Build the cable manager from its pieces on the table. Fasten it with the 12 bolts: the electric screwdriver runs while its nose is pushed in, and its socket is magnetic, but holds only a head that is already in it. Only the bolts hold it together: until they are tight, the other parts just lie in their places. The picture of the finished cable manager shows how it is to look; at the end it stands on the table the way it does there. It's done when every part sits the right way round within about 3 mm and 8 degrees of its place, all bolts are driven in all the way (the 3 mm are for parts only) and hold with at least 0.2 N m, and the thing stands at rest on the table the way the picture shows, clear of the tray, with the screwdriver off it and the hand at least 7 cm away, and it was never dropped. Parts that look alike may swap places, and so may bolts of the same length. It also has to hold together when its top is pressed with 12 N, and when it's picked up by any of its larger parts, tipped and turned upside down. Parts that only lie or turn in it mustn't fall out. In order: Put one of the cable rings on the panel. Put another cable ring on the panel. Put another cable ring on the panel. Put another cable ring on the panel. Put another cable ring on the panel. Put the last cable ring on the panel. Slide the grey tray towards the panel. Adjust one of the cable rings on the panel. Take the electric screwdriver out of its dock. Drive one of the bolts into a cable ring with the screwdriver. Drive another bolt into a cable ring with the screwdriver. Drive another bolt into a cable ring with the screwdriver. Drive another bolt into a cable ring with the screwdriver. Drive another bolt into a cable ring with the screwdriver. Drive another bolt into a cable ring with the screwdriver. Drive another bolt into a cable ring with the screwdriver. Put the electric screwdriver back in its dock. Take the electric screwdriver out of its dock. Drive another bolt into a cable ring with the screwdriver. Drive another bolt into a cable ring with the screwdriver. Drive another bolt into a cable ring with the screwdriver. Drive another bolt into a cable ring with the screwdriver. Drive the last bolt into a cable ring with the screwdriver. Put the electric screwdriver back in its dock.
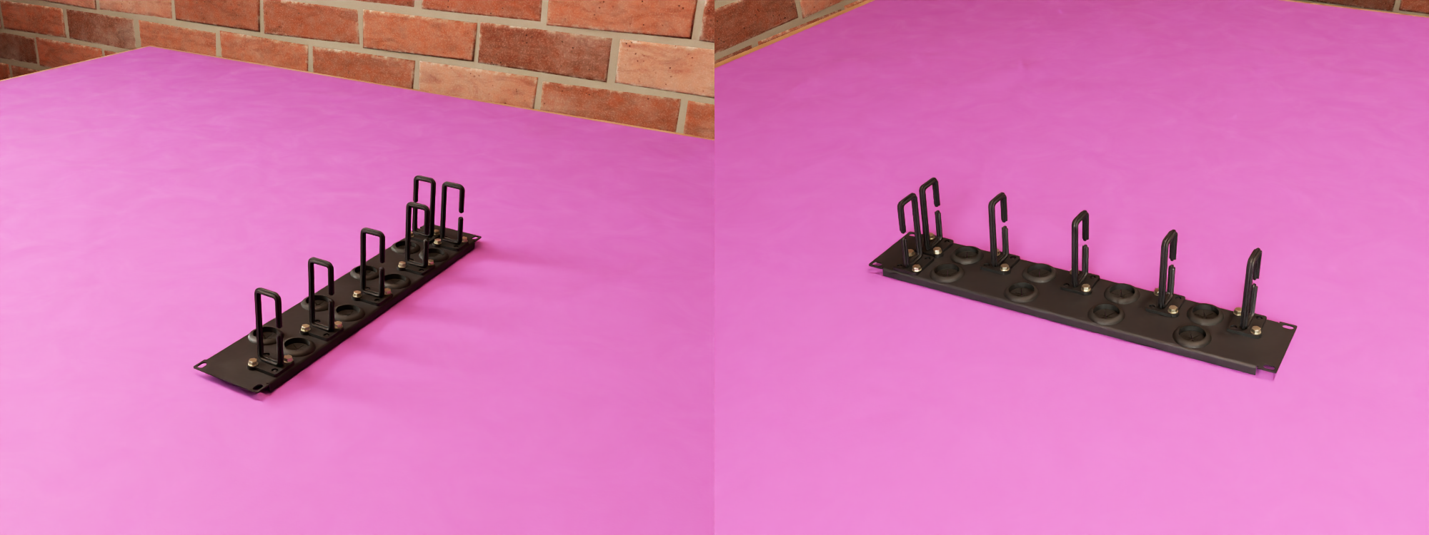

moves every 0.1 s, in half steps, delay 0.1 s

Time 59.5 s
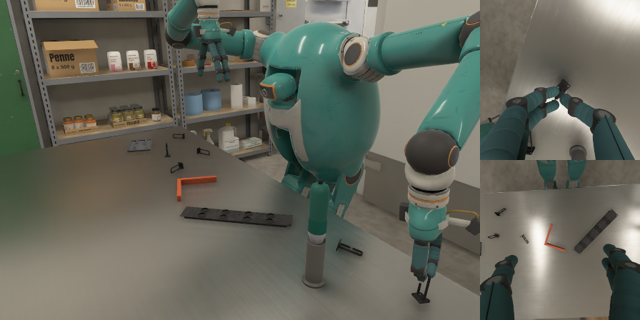C521 R478533509500600500552500414126t500425646i512574647m488574647e447507568 L581606378512599502440509421000t500508644i512491646m488492645e617507422

L500496500i500502499m500501500
L500498500
Lt500499500
hold
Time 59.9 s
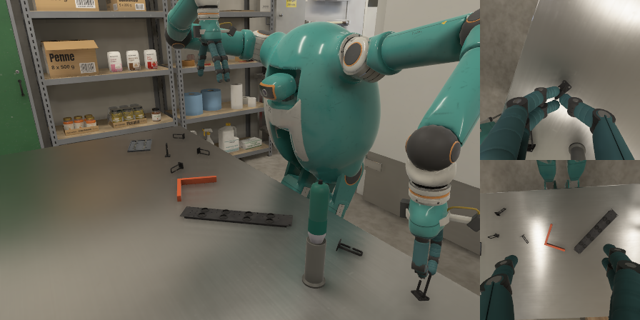C521 R478533509500600500552500414126t500425646i512574647m488574647e447507568 L581605378512599502440509421000t500507644i512491646m488493645e617507423

hold
Lt500498500
hold
hold
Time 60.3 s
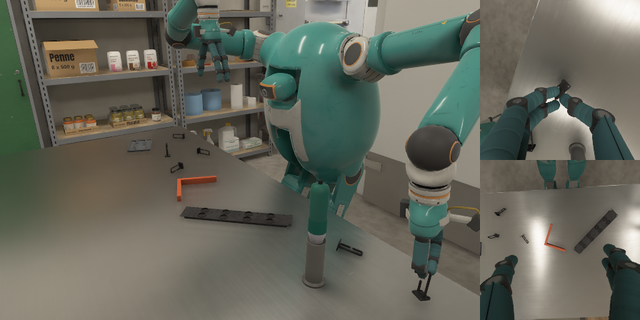C521 R478533509500600500552500414126t500425646i512574647m488574647e447507568 L581605378512599502440509421000t500507644i512491646m488493645e617507423

Lt500498499i500503499m500501500
hold
hold
hold
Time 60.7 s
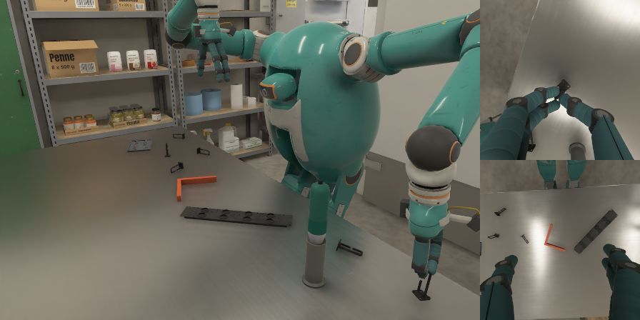C521 R478533509500600500552500414126t500425646i512574647m488574647e447507568 L581605378512599502440509421000t500507644i512491646m488494645e617507423

hold
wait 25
L498498504
L495496512
L488490526499502498500
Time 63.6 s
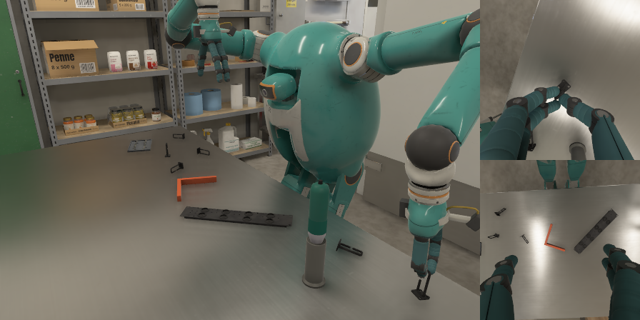C521 R478533509500600500552500414126t500425646i512574647m488574647e447507568 L580605379512599502440509421000t500507644i512491646m488494645e617506423

L479482543499504498500
L472474560500504500500
L466472569500504500500
L460470574500506500500
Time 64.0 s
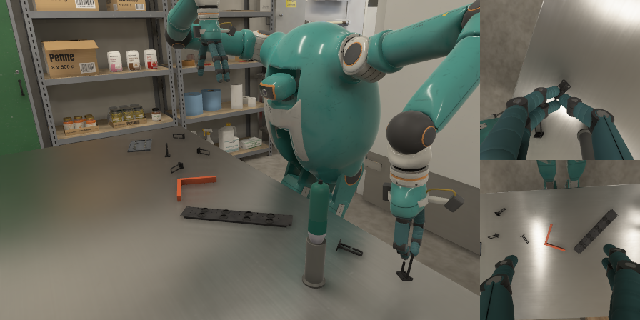C521 R478533509500600500552500414126t500425646i512574647m488574647e447507568 L576601389513599501438509422000t500507644i512491646m488494645e618502424

L457470580502506499500
L455472581502506499500
L454472582502506499500
L452476581502508499500
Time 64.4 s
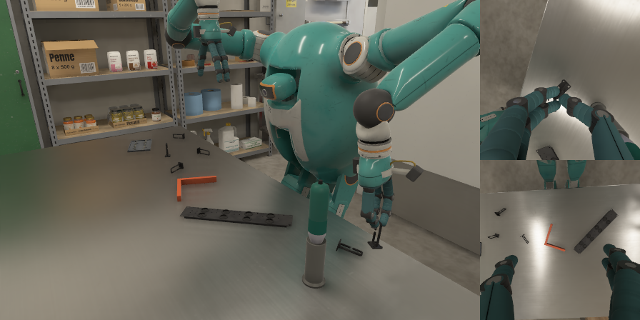C521 R478533509500600500552500414126t500425646i512574647m488574647e447507568 L565593408514599500434509425000t500507644i512491646m488494645e618497426

L451482576503508497500
L449486573503508497500
L445490574502508499500
L440494575502508499500
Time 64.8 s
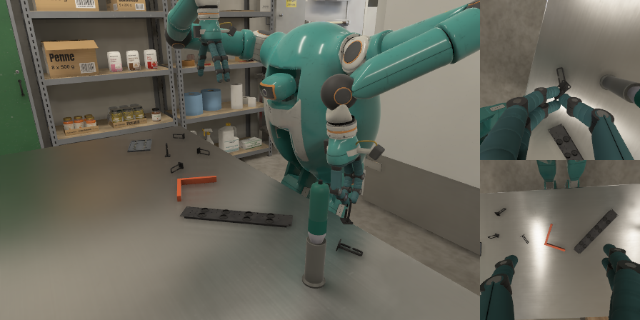C521 R478533509500600500552500414126t500425646i512574647m488574647e447507568 L554590425515599500430511430000t500507644i512491646m488494645e615505422

L439498571502510499500e446572466
Re500500500 L437502565502510499500
L434504567503510497500e416580473
L428500564500510497500
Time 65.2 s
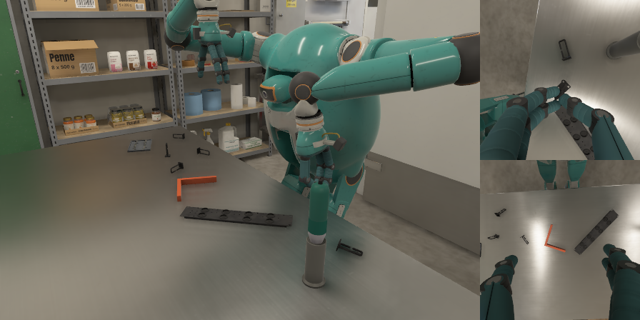C521 R478533509500600501552500414126t500425646i512574647m488574647e446509568 L542590437516599500425512434000t500507644i512491646m488494645e605518417

L434520567502512496500
L431514557502512499500
L430518553502512499500
L428524551502512499500
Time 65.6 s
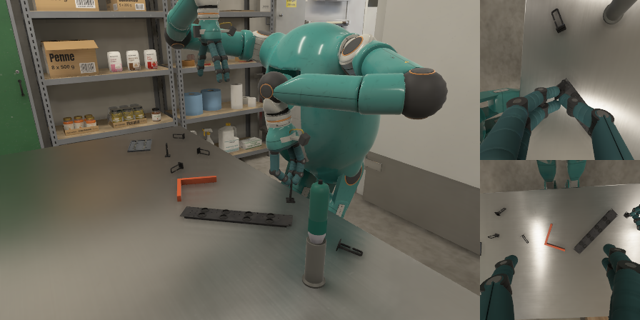C521 R478533509500600500552500414126t500425646i512574647m488574647e447507568 L527593451518598499420514441000t500507644i512491646m488494645e585533414

L433526548502510499500e412526518
L442530540502508499500e424508518
L455534530500506500500
L470538520500506500500i500502500
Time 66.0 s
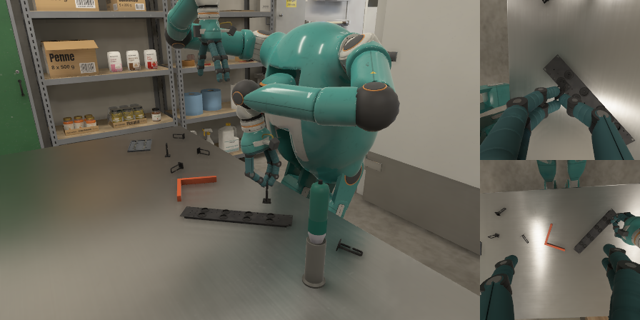C521 R478533509500600500552500414126t500425646i512574647m488574647e447507568 L514599460520598498417516447000t500507644i512491646m488494645e565540418

L488534510
L497530503
L501524502i500503499
L500514500t500498499
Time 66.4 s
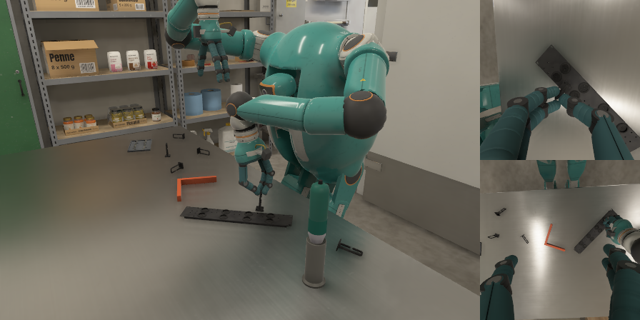C521 R478533509500600500552500414126t500425646i512574647m488574647e447507568 L511606462520598498416516449000t500507644i512491646m488494645e560544420

hold
hold
hold
hold
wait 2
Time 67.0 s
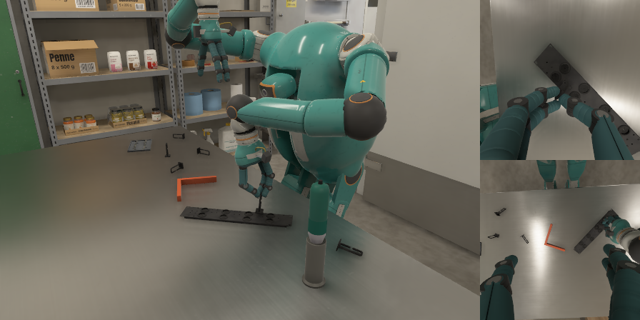C521 R478533509500600500552500414126t500425646i512574647m488574647e447507568 L511607462520598498416516449000t500506644i512491646m488494645e561545420

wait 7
Li500504499
hold
hold
Lt500498500
Lm500501500
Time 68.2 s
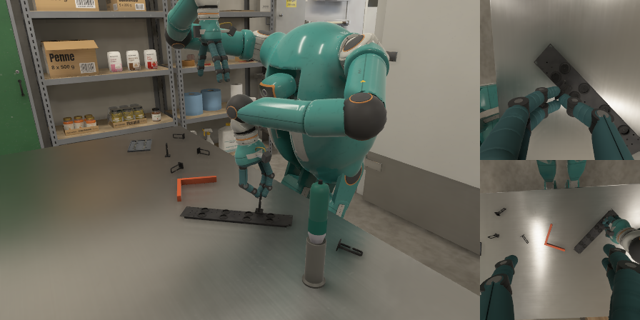C521 R478533509500600500552500414126t500425646i512574647m488574647e447507568 L511607462520598498416516449000t500506644i512492646m488494645e561545420

hold
Lt500497499
L500502500i500504498m500501500
L497504500500500497500
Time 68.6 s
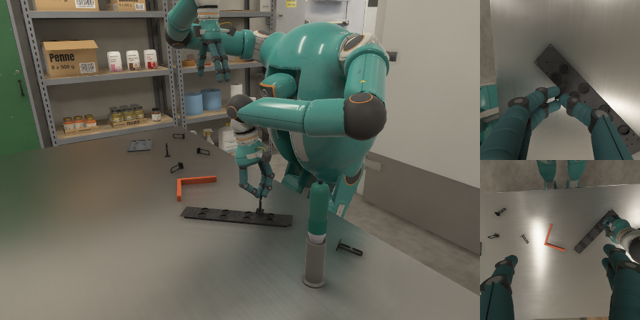C521 R478533509500600500552500414126t500425646i512574647m488574647e447507568 L511607462520598498416516449000t500506645i512492647m488494645e561545420

L497506500499502493500
L496506501498502491500
L496508501498502488500
L496508501498502491500
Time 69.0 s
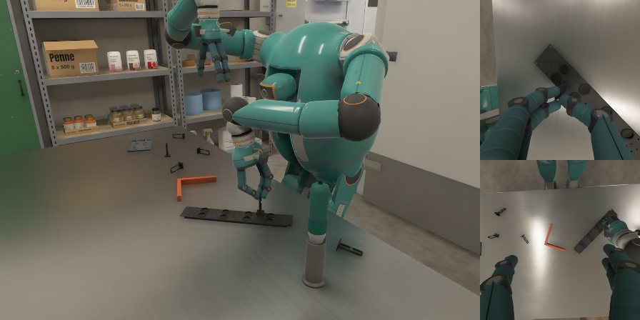C521 R478533509500600500552500414126t500425646i512574647m488574647e447507568 L510608462526597497416521450000t500506645i512492646m488495645e557546422

L498506501498502494500
L500502500
hold
hold
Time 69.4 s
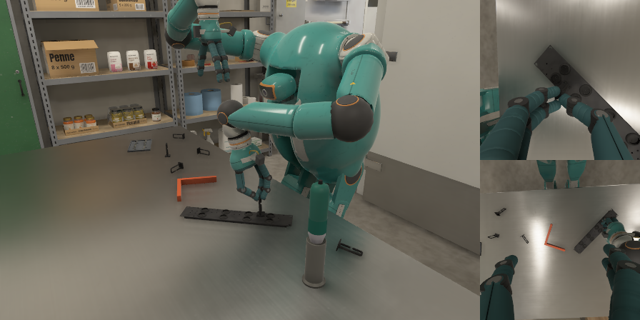C521 R478533509500600500552500414126t500425646i512574647m488574647e447507568 L510609462528596496416523450000t500506645i512492646m488495645e555547423

hold
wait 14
L500500500501500502500i500504499
L499498498503498503500
L500498497502496506500
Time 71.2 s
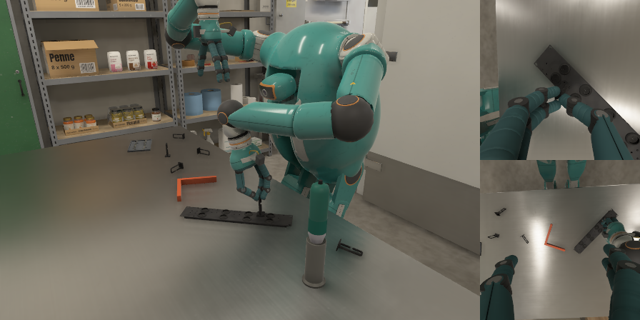C521 R478533509500600500552500414126t500425646i512574647m488574647e447507568 L510609462528596496416522450000t500506645i512492646m488495645e556547422

L502500499502496506500
L502502499503496503500t500497499m500501500
L500502500501498502500
L499504498
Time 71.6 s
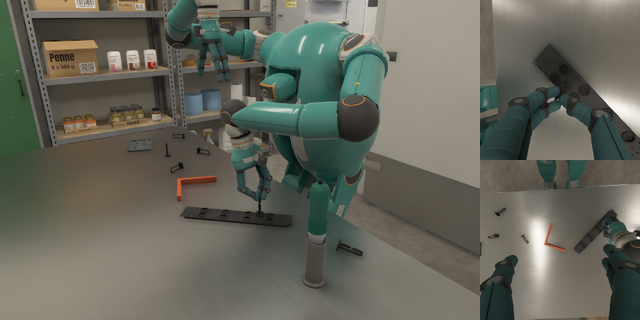C521 R478533509500600500552500414126t500425646i512574647m488574647e447507568 L510609462525597499417520448000t500506645i512492647m488495645e558547422

hold
L502504499i500505498
Lt500497499
hold
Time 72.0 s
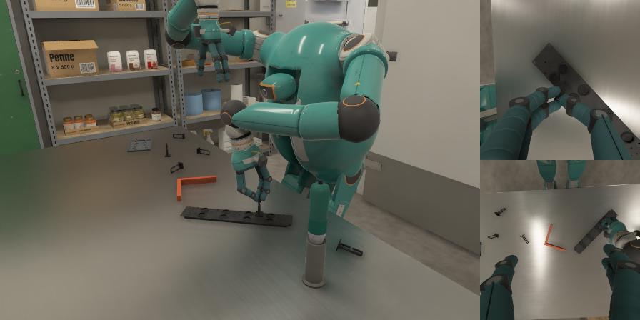C521 R478533509500600500552500414126t500425646i512574647m488574647e447507568 L510609461524597499417520448000t500506644i512493646m488495646e558547422

Li500503499
hold
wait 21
L500500500499500496500
hold
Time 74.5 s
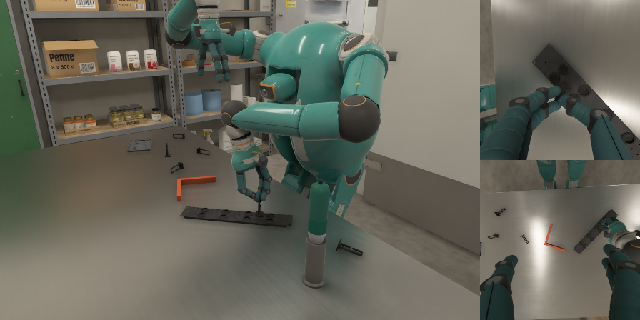C521 R478533509500600500552500414126t500425646i512574647m488574647e447507568 L510610461525597499417520448000t500505645i512493646m488495646e558547422

L498502501499502496500
hold
hold
L500500500
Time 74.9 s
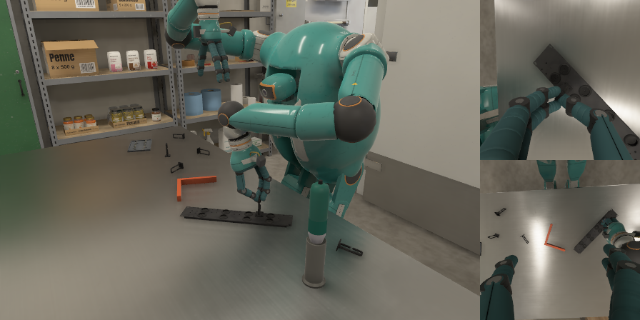C521 R478533509500600500552500414126t500425646i512574647m488574647e447507568 L510610462527596498417522449000t500505644i512493646m488495646e556547422

hold
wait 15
L500502500500500497500
L500502500499502496500
L500502500500502497500
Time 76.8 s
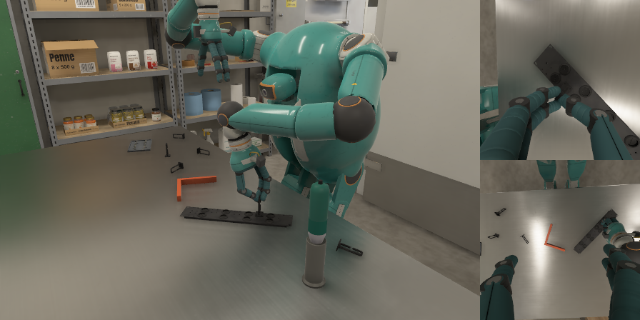C521 R478533509500600500552500414126t500425646i512574647m488574647e447507568 L510610462529596498417523449000t500505644i512493646m488495646e556547422

hold
L500504500
Lm500502500
Lm500502499
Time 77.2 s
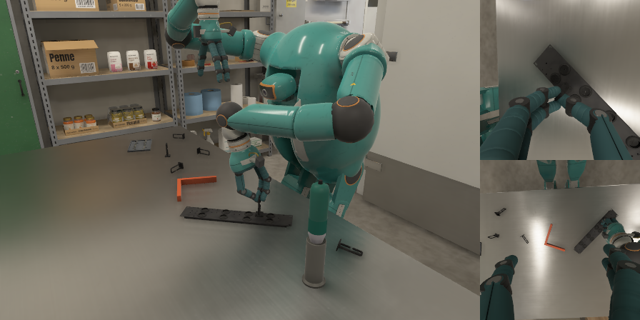C521 R478533509500600500552500414126t500425646i512574647m488574647e447507568 L510610462529596498417524449000t500505644i512494646m488495646e556547423

Lt500497499
hold
hold
Li500503499
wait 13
L501500502499500498500
L501498502
L500498500500502497500e493488501
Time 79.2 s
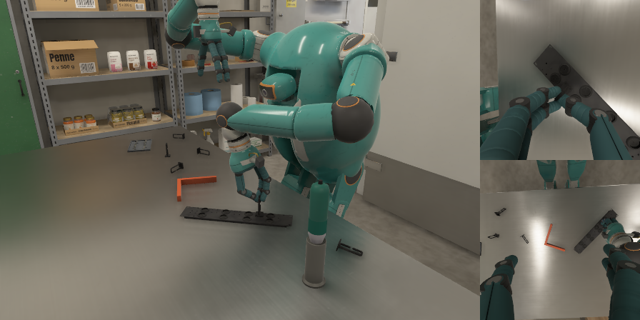C521 R478533509500600500552500414126t500425646i512574647m488574647e447507568 L510610462530595497417524449000t500504644i512494646m488495646e555547423

L500498500
hold
hold
hold
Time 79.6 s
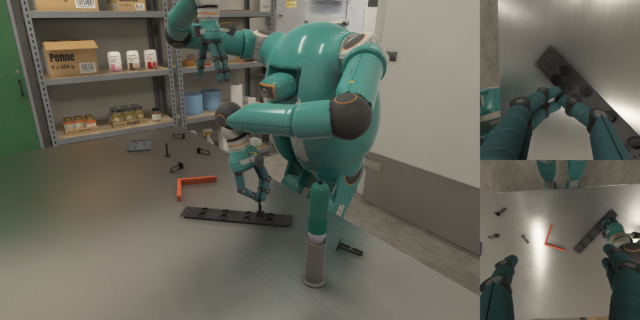C521 R478533509500600500552500414126t500425646i512574647m488574647e447507568 L510610462531595497417525450000t500505645i512494646m488495646e555546423

hold
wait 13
L500498500500500503500
L502498499
L502500499500500503500
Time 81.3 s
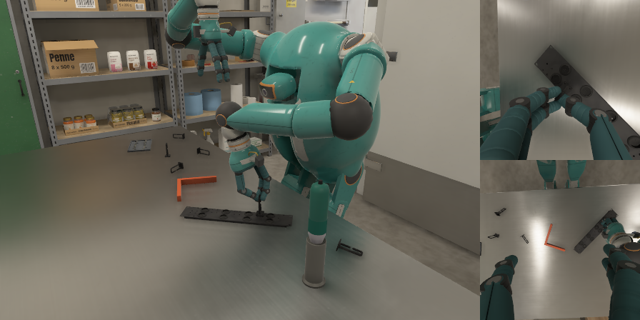C521 R478533509500600500552500414126t500425646i512574647m488574647e447507568 L510610462530595497417524450000t500505645i512494646m488495646e555546423

L500504500
hold
L500504500
hold
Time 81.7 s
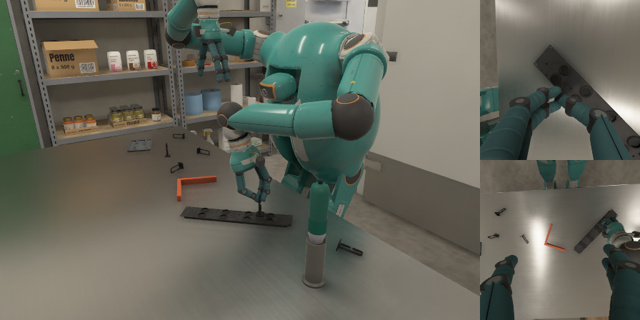C521 R478533509500600500552500414126t500425646i512574647m488574647e447507568 L510610462529596497417524450000t500505645i512494646m488495646e555546423

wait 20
Lt500497498
hold
hold
Lt500498499i500502499
hold
hold
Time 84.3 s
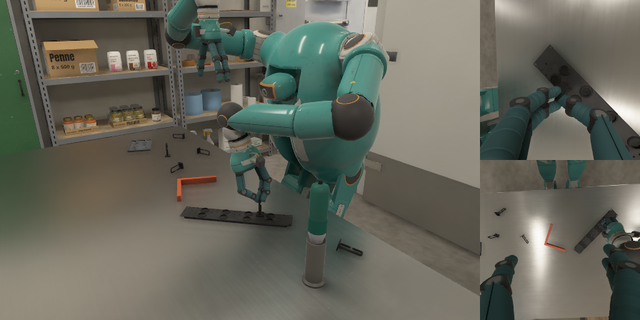C521 R478533509500600500552500414126t500425646i512574647m488574647e447507568 L510610462529596497417524450000t500505644i512494646m488495645e556546423

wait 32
L498502501t500499500i500501500m500501500
Lt500499500m500501500
L500502500t500501500i500499500m500499500
Lt500503500i500497500m500498500
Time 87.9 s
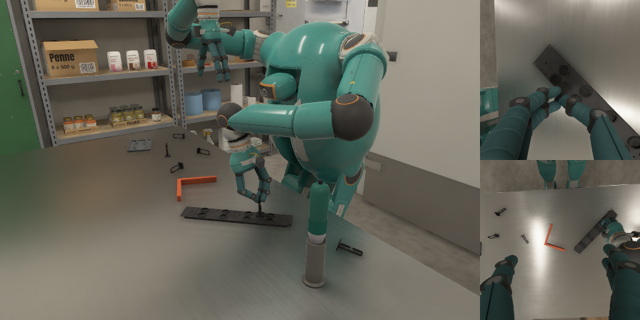C521 R478533509500600500552500414126t500425646i512574647m488574647e447507568 L510611462529596497417524450000t500505644i512493646m488495646e555546423

Li500498500
Lt500502500
Lt500504500i500496500m500496500
Lt500503500
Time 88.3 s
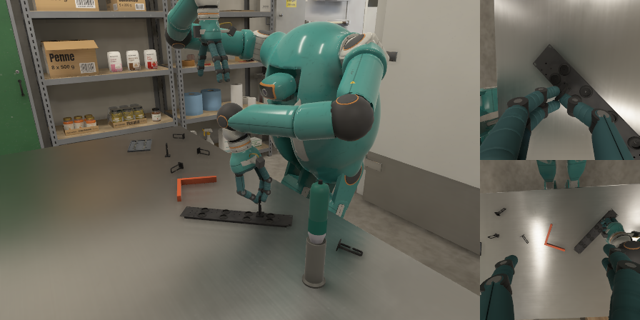C521 R478533509500600500552500414126t500425646i512574647m488574647e447507568 L510611462529596497417524450000t500508644i512491646m488493646e555546423

Lt500504500i500497500m500496500
Lt500503501m500497501
Lt500507501i500495500m500494501
L500498500m500494501
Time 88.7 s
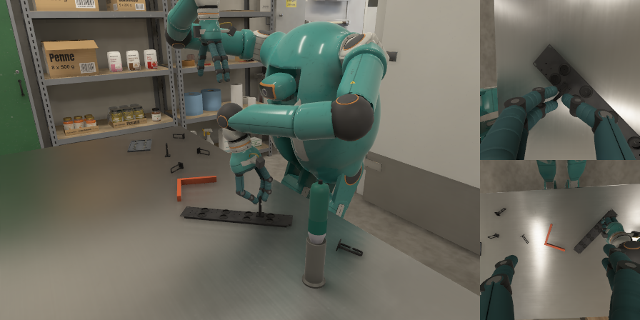C521 R478533509500600500552500414126t500425646i512574647m488574647e447507568 L510611462529596497417524450006t500512645i512488646m488489646e555546423

L500492500t500507500i500494500m500493500
L502482499t500506500i500494500m500494500
L509472495t500506500i500494500m500494500
L520464486501502502500t500512500i500487500m500487500
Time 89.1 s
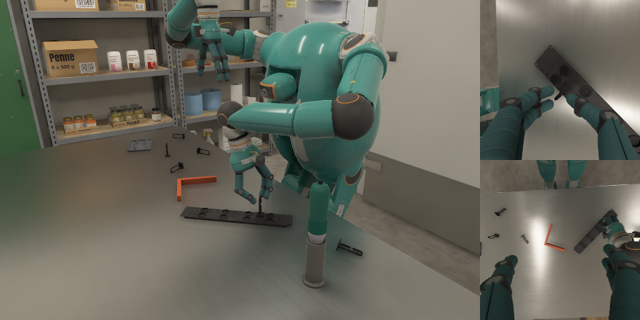C521 R478533509500600500552500414126t500425646i512574647m488574647e447507568 L511608462529596497417524450022t500520645i512481646m488481647e556544422

L537458475501506502500t500506500i500494500m500494500
L555460463503512500500t500511500i500488500m500488500
L568466454503514500500t500504500i500496500m500495500
L575474449506516501500t500512500i500488500m500488500
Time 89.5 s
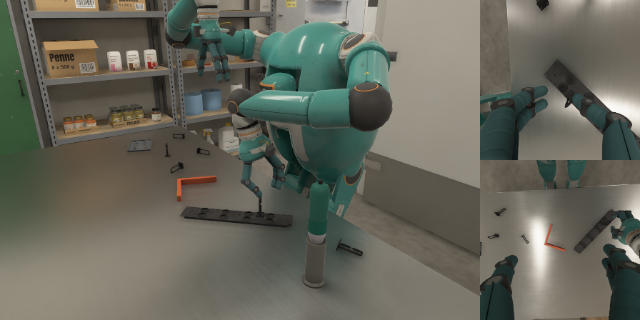C521 R478533509500600500552500414126t500425646i512574647m488574647e447507568 L518601457528596497414523454039t500529645i512472646m488473647e564539418

L579482445506520501500t500517500i500483500m500483500
L579488442506522501500t500524500i500476500m500476500e603440490
L581492441505524503500t500524500i500475500m500475500
L582500443505526503500t500517500
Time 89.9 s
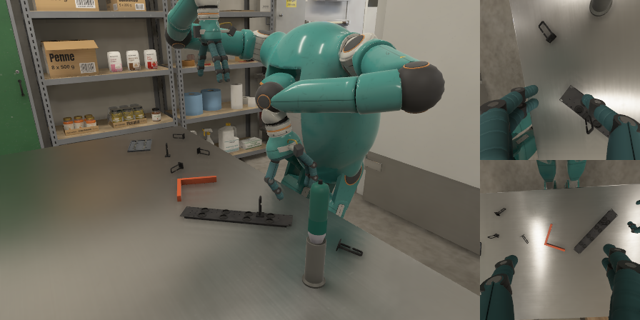C521 R478533509500600500552500414126t500425646i512574647m488574647e447507569 L537596443526597496408523470083t500551646i512451647m488451647e591524414

L582510443507530502500
L577514442507534502500
L572516443505538503500
L569516446507540505500i500499500
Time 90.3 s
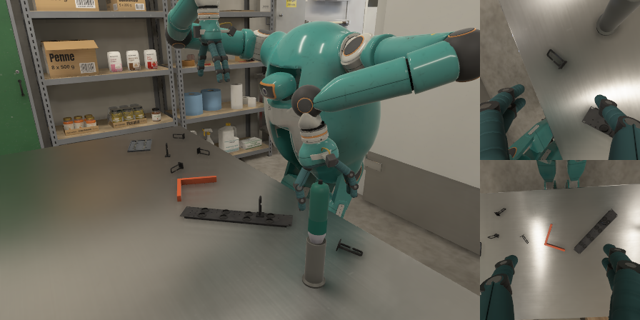C521 R478533509500600500552500414126t500425646i512574647m488574647e447507569 L552598433523597496403522489108t500563646i512438647m488438647e606514417

L562514449507542505500
L550512451507542505500
L540510454507544505500
L529506460505542503500
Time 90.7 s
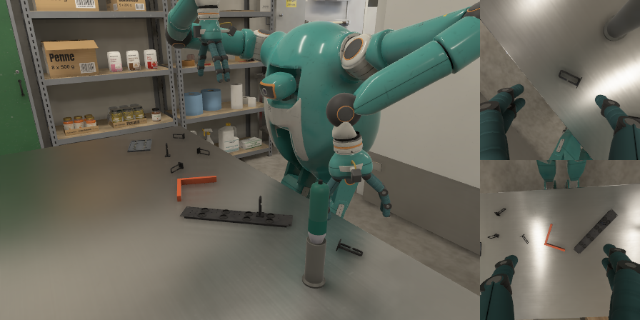C521 R478533509500600500552500414126t500425646i512574647m488574647e447507569 L566601420517598495405518524109t500564646i512437647m488438647e618500425

L519504469503534503500
L511502478503524503500
L504502486501514502500
hold
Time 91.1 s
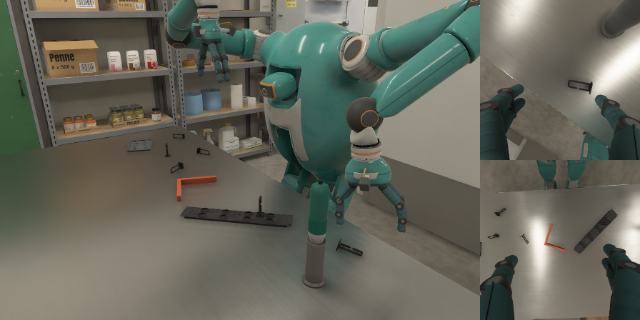C521 R478533509500600500552500414126t500425646i512574647m488574647e447507569 L570602414513599494412515546109t500564646i512437647m488438647e620497427

L500500500500502500500
L500500500
hold
hold
hold
